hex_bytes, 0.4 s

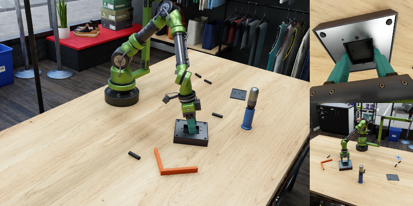R 190 685 1080, 27 96 -3, 12 0 99, 55. Camera 732, 2 48 88, 100 -5 0

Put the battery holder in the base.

800800800800800800424
